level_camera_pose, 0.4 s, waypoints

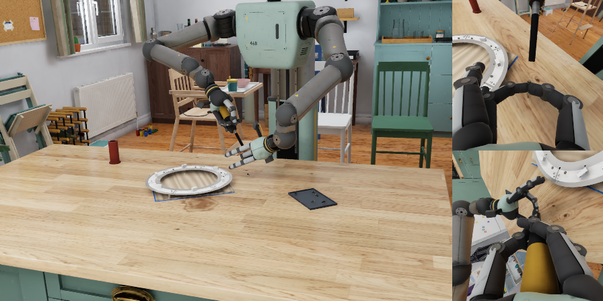R 12 435 1828, 46 63 -62, -36 78 52, 21, tips 0 -2 143, 23 -8 141, 0 37 147, -23 -9 141. L 58 546 1759, -51 48 72, 82 0 58, 0, tips 0 9 128, 23 -77 146, 0 -5 130, -23 -78 145. Base. Camera 622, -1 28 96, 100 4 0
R503609707546563438464578552021t500500500i500500500m500500500r500500500 L514637690449548572582500558000t500500500i500500500m500500500r500500500 B500500500

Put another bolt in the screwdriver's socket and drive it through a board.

R503609707546563438464578552006t500514492m500470491r500499499 L513634694449547572582500558000t500496498m500506497
